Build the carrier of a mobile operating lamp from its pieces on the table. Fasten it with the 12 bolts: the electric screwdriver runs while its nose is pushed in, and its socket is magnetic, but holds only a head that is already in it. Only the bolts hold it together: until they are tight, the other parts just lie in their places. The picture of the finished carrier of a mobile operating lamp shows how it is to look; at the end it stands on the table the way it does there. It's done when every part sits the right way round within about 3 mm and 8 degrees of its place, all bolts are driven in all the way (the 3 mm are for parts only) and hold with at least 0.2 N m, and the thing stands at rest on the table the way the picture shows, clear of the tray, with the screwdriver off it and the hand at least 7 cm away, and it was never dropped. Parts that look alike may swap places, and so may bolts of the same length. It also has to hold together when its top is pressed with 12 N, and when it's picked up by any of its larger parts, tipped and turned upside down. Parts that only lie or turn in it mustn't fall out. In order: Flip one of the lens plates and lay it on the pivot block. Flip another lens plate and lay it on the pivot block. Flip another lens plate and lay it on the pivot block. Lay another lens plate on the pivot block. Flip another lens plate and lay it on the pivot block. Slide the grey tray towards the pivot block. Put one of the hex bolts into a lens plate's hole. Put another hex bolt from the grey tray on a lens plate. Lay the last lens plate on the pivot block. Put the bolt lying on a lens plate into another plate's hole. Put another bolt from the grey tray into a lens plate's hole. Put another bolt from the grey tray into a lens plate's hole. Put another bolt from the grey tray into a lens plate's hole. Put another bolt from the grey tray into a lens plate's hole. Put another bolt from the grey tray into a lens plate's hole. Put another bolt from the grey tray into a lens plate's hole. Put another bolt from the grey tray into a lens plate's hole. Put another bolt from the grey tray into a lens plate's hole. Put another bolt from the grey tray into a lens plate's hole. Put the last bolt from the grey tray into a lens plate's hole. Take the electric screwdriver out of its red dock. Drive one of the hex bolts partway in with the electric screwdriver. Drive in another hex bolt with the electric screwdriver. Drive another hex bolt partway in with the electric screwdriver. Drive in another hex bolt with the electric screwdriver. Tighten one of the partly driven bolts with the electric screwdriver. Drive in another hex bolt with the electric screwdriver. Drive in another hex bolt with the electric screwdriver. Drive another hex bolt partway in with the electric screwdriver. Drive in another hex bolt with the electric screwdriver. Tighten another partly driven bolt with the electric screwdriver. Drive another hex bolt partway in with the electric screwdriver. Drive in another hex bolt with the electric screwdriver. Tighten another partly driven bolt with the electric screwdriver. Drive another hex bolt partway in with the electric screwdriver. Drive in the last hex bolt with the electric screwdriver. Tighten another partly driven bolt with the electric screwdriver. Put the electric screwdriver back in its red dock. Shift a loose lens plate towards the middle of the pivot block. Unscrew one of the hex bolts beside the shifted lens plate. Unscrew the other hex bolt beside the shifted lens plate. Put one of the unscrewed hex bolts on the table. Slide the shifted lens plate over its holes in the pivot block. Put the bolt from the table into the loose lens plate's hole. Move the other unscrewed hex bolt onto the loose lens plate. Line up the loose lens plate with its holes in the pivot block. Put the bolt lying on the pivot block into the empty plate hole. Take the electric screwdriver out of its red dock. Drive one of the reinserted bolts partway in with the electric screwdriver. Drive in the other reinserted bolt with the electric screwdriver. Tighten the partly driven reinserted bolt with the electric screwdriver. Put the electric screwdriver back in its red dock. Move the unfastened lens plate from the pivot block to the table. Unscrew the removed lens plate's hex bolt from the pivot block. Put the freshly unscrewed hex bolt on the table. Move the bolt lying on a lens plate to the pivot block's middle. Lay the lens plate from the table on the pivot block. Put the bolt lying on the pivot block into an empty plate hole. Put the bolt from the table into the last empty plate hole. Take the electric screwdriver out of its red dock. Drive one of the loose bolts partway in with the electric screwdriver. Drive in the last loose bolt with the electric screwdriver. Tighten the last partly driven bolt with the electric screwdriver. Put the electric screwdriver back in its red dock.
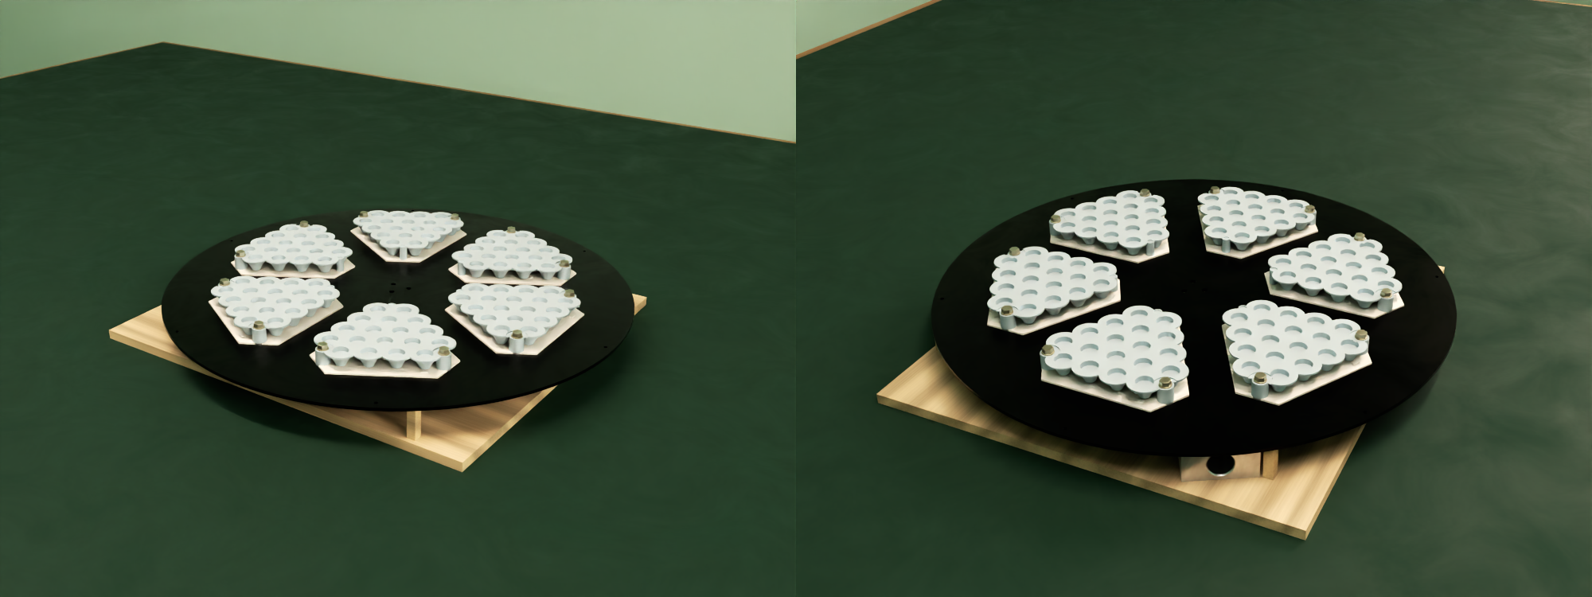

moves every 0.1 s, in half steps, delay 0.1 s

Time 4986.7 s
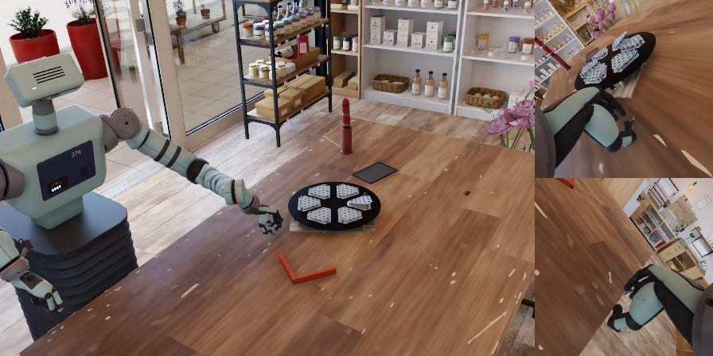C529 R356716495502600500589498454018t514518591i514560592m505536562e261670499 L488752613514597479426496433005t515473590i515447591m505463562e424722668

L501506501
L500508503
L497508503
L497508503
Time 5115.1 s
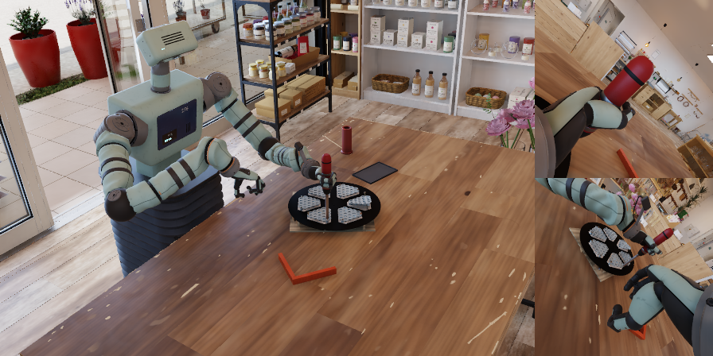C529 R471712604501600501598499522018t514518591i514560592m505536562e386691568 L529709603478503403403491522000t529447586i517470559m505471558e487727715

hold
hold
hold
hold
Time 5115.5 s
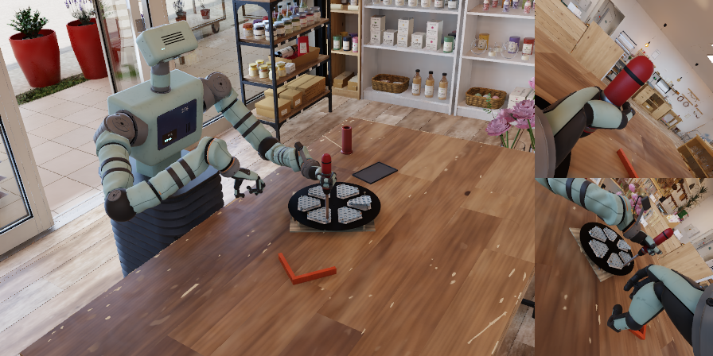C529 R471712604501600501598499522018t514518591i514560592m505536562e386691568 L529709603478503403403491522000t529447586i517470559m505471558e487727715

hold
hold
hold
hold
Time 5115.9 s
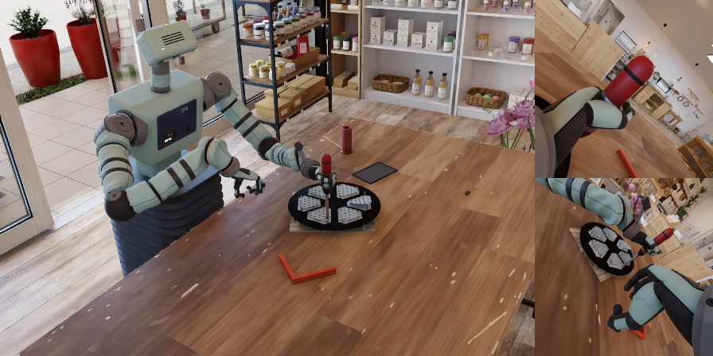C529 R471712604501600501598499522018t514518591i514560592m505536562e386691568 L529709603478503403403491522000t529447586i517470559m505471558e487727715

hold
hold
hold
hold
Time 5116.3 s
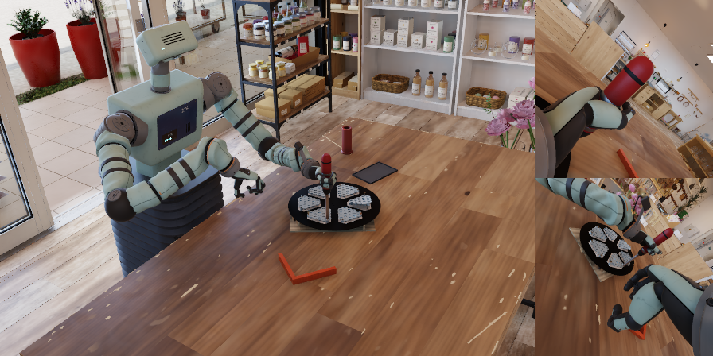C529 R471712604501600501598499522018t514518591i514560592m505536562e386691568 L529709603478503403403491522000t529447586i517470559m505471558e487727715

hold
hold
hold
hold
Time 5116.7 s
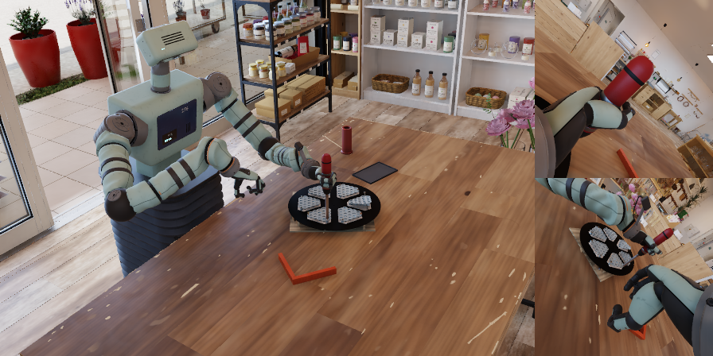C529 R471712604501600501598499522018t514518591i514560592m505536562e386691568 L529709603478503403403491522000t529447586i517470559m505471558e487727715

hold
hold
hold
hold
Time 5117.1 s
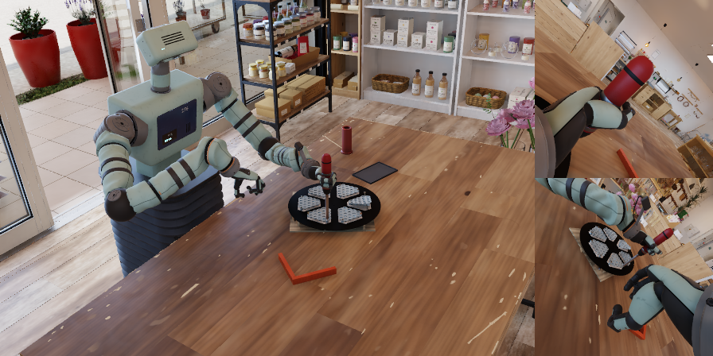C529 R471712604501600501598499522018t514518591i514560592m505536562e386691568 L529709603478503403403491522000t529447586i517470559m505471558e487727715

hold
hold
hold
hold
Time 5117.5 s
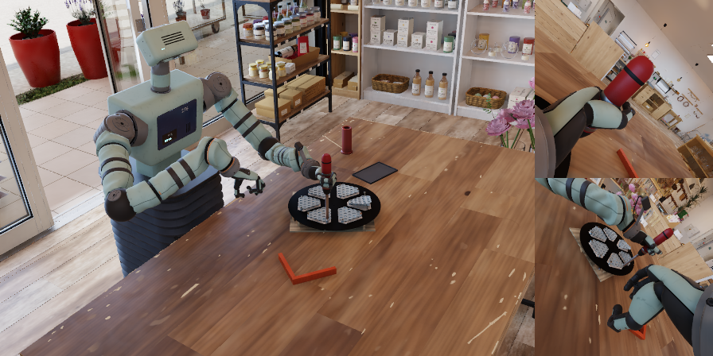C529 R471712604501600501598499522018t514518591i514560592m505536562e386691568 L529709603478503403403491522000t529447586i517470559m505471558e487727715

hold
hold
hold
hold
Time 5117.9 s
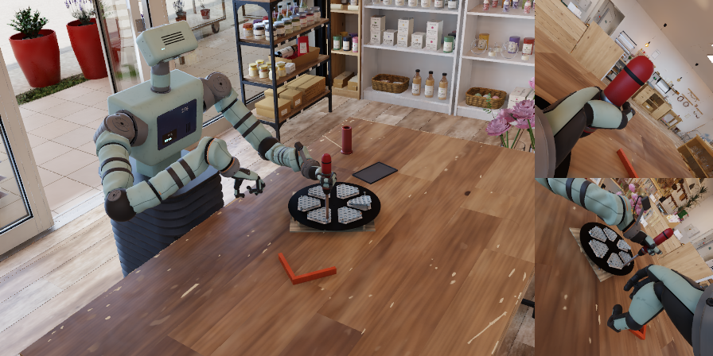C529 R471712604501600501598499522018t514518591i514560592m505536562e386691568 L529709603478503403403491522000t529447586i517470559m505471558e487727715

hold
hold
hold
hold
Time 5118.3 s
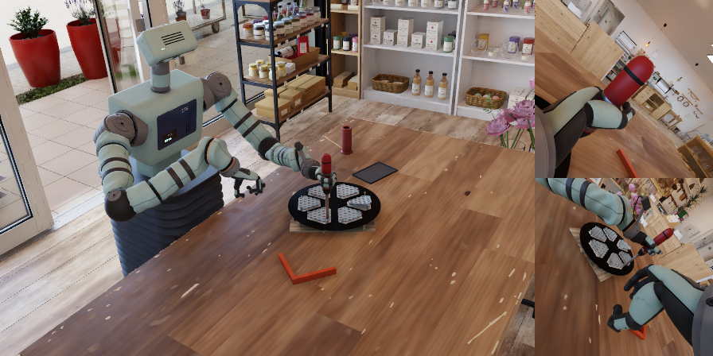C529 R471712604501600501598499522018t514518591i514560592m505536562e386691568 L529709603478503403403491522000t529447586i517470559m505471558e487727715

hold
hold
hold
hold
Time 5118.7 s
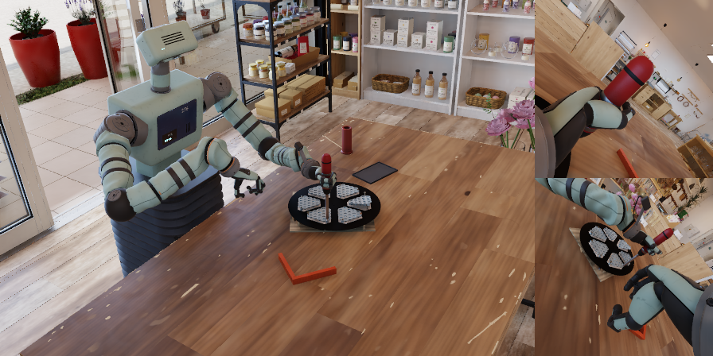C529 R471712604501600501598499522018t514518591i514560592m505536562e386691568 L529709603478503403403491522000t529447586i517470559m505471558e487727715

hold
hold
hold
hold
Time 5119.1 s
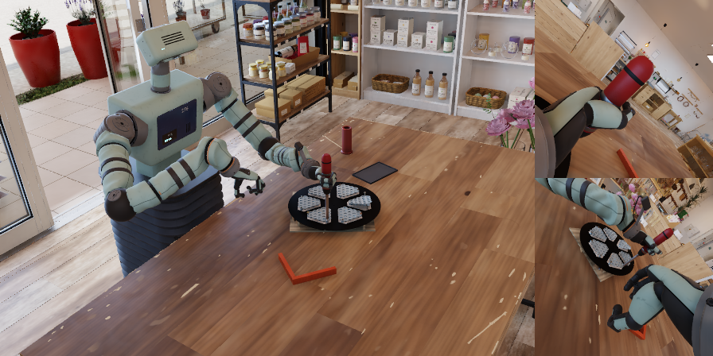C529 R471712604501600501598499522018t514518591i514560592m505536562e386691568 L529709603478503403403491522000t529447586i517470559m505471558e487727715

hold
hold
hold
hold
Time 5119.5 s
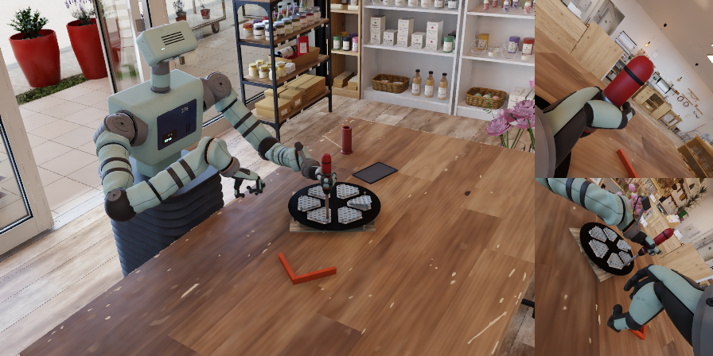C529 R471712604501600501598499522018t514518591i514560592m505536562e386691568 L529709603478503403403491522000t529447586i517470559m505471558e487727715

hold
hold
hold
hold
hold
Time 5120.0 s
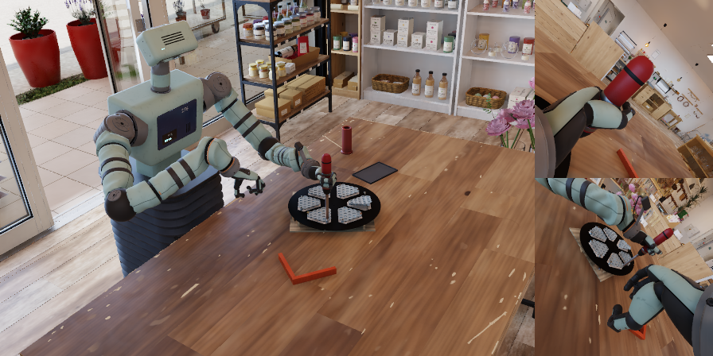C529 R471712604501600501598499522018t514518591i514560592m505536562e386691568 L529709603478503403403491522000t529447586i517470559m505471558e487727715

hold
hold
hold
hold
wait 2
